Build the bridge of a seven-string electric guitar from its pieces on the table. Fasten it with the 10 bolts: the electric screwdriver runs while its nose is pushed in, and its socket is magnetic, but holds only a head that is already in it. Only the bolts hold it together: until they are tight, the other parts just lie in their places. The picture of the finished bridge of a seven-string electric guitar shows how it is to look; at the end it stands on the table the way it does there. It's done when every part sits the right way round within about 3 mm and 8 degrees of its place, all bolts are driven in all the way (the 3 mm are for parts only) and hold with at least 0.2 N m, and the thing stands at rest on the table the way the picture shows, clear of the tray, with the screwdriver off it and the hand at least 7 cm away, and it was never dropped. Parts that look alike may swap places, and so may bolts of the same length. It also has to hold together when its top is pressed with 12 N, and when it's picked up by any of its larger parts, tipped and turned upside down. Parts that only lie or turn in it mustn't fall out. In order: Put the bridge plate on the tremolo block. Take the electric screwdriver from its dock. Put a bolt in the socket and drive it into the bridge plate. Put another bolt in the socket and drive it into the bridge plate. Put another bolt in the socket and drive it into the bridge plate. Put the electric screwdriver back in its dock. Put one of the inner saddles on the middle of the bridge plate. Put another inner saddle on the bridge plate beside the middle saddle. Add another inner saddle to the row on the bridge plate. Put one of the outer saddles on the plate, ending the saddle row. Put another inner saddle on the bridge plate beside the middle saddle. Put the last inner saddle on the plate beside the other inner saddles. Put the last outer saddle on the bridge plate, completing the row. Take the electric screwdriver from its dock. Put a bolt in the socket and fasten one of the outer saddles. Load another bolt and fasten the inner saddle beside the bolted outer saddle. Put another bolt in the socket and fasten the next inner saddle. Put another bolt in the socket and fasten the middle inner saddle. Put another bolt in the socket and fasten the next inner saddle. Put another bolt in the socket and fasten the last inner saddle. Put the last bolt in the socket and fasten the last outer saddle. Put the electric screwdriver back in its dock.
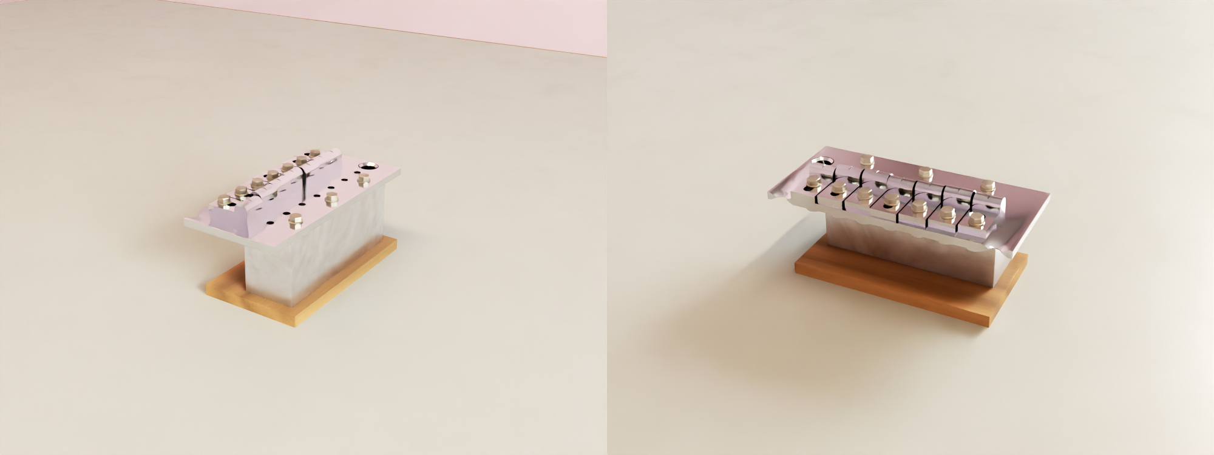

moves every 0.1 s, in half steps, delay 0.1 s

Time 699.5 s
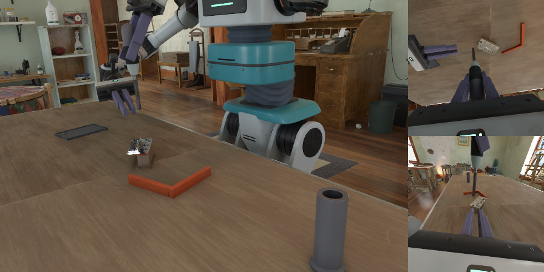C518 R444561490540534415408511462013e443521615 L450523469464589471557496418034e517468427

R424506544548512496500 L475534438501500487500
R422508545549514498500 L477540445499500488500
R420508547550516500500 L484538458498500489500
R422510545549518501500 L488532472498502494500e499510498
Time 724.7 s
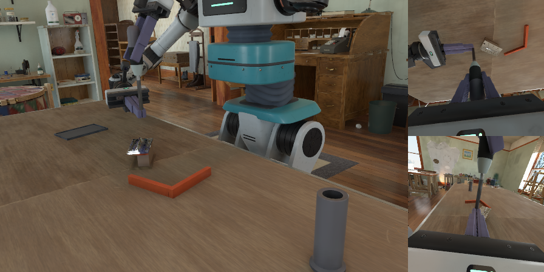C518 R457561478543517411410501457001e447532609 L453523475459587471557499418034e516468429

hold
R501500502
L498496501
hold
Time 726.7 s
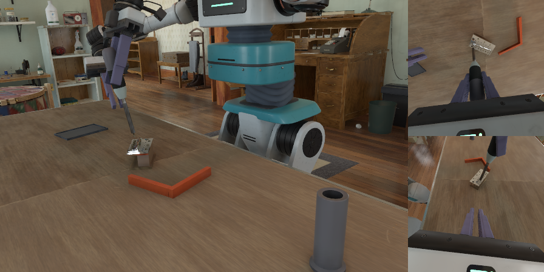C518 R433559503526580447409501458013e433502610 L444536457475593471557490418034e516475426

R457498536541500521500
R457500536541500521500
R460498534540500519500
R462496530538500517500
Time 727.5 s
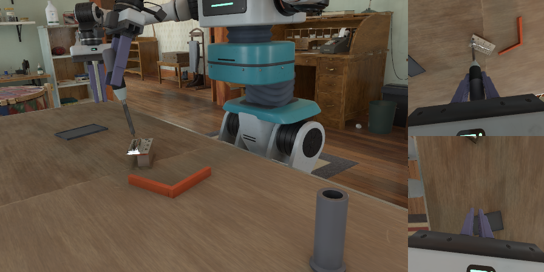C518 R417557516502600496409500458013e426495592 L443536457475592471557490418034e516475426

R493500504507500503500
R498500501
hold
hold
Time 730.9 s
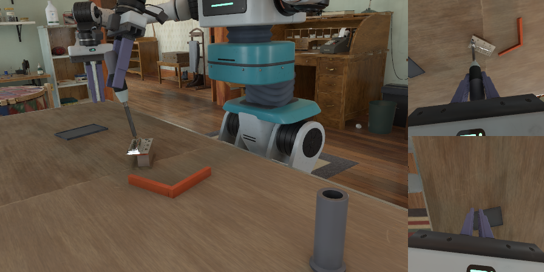C518 R416557517501600500409501458013e425495591 L444537457475593471557490418034e517476426

L498500501
hold
L496500501500500500500
L497500499
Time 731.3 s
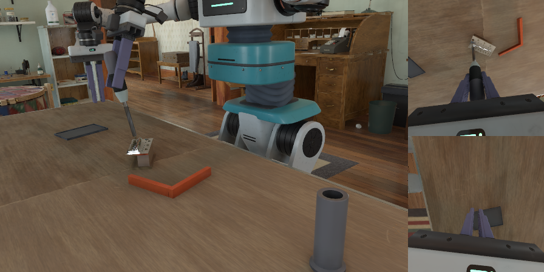C518 R416557517501600500409501458013e425495591 L444538458476593471557489418034e516476426

L502500499
L507498500501500504500
L511498502500500507500e514494488
Re499492503 L518496502499500513500
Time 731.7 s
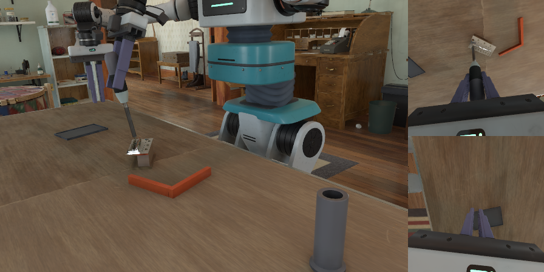C518 R416558517501600500409501458013e425495591 L445538458473592471557491418034e518476425

L526492499498500518500
L526494499501500519500
L522496500502500513500
L511496502500500507500
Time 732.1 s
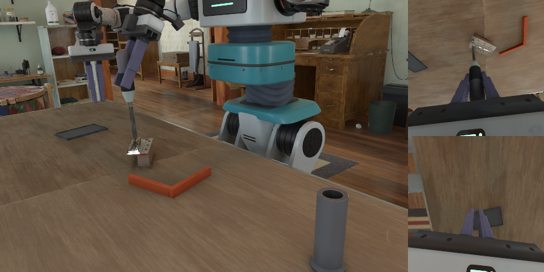C518 R416557517501600500409501458013e425494591 L450537457461587471557499418034e524476419

L504498502
hold
hold
hold
hold
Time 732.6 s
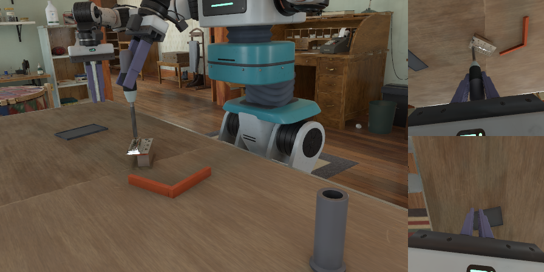C518 R416557517501600500409501458013e425494591 L450537458460587471557499418034e525476419

hold
hold
hold
hold
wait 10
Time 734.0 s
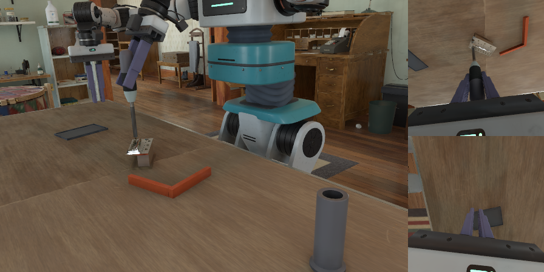C518 R416557517501600500409501458013e425494591 L450537458460587471557499418034e525476419

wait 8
L501500502
L501502502
L501504502
L503504501
L503502501
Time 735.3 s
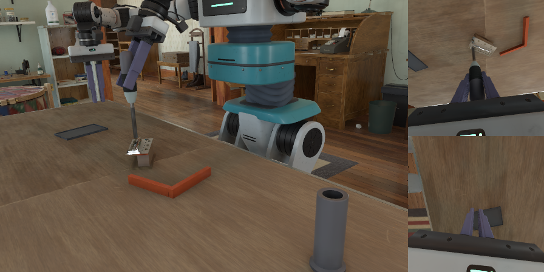C518 R416557517501600500409501458013e425494591 L450538458460587471557499418034e525477419

L503506501
L503510501
L503514501
L503516501
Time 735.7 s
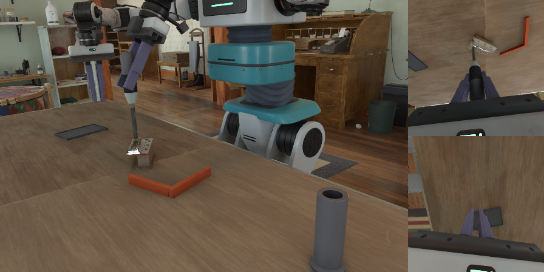C518 R416557517501600500409501458013e425494591 L451538458459586471557499418034e525477418

L503516501
L503516501
hold
L502518499
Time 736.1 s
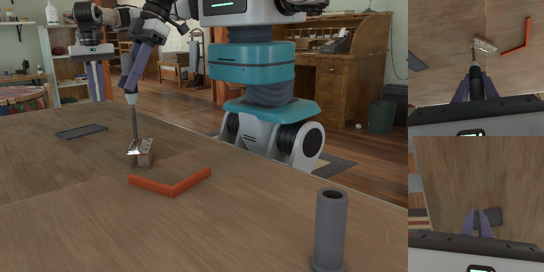C518 R416557517501600500409501458013e425494591 L451539458459586471557500418034e525478418

hold
L503518498
hold
hold
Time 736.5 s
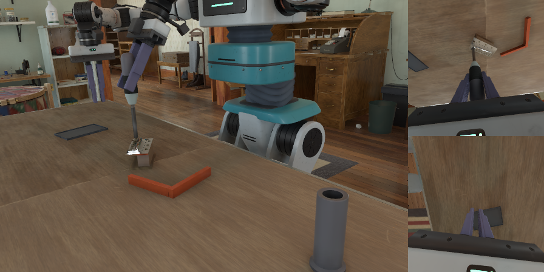C518 R416557517501600500409501458013e425494591 L451539458459586471557499418034e525478418

hold
L502522499
hold
hold
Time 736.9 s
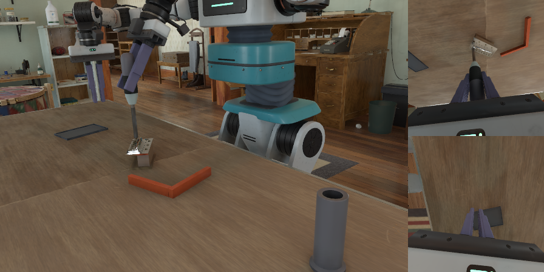C518 R416557517501600500409501458013e425494591 L451539458459586471557499418034e525478419

L502518499
L502520499
hold
hold
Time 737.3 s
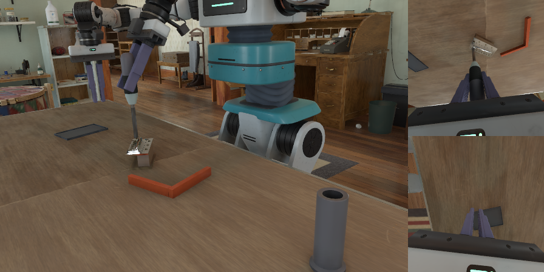C518 R416557517501600500409501458013e425494591 L451539458459586471557499418034e524478419

hold
L504520499
L504522499
hold
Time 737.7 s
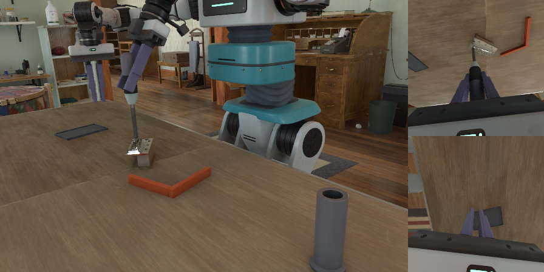C518 R416557517501600500409501458013e425494591 L451539458459586470557499418034e524478419

hold
L502520499
hold
hold
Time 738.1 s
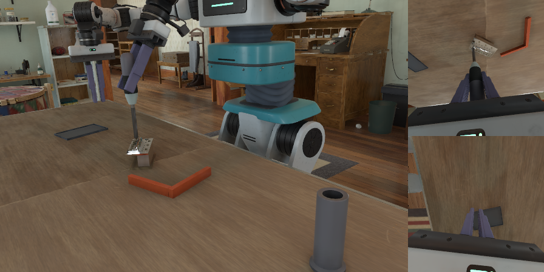C518 R416557517501600500409501458013e425494591 L451540458459586470557499418034e524478419

hold
hold
hold
hold
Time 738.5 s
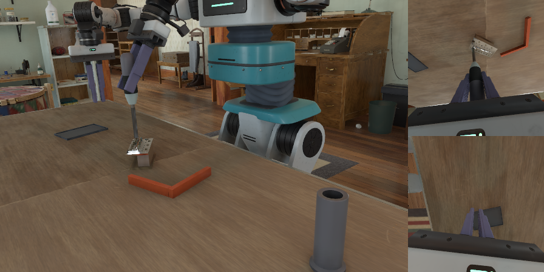C518 R416557517501600500409501458013e425494591 L451540458459586470557499418034e524478419

hold
L502520499
hold
hold
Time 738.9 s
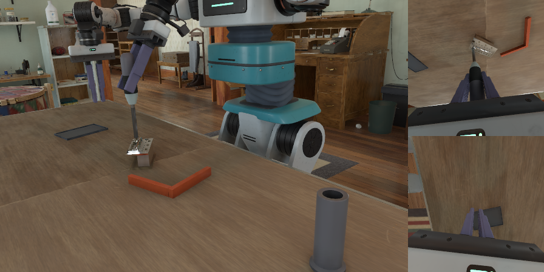C518 R416557517501600500409501458013e425494591 L451540458459586470557499418034e524478419

hold
hold
hold
hold
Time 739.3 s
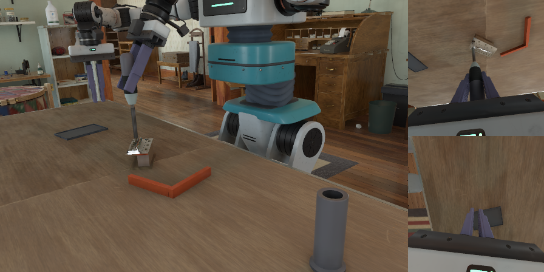C518 R416557517501600500409501458013e425494591 L451540458459586470557499418034e524478419

hold
hold
hold
hold
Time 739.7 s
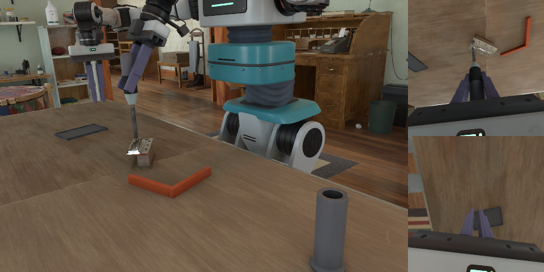C518 R416557517501600500409501458013e425494591 L451540458459586470557499418034e524478419

hold
hold
hold
L503520498
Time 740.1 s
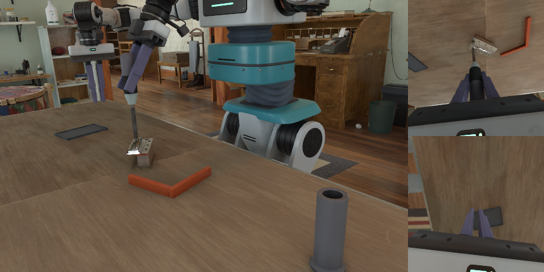C518 R416557517501600500409501458013e425494591 L451540458459586470557499418034e524478419

hold
hold
hold
hold
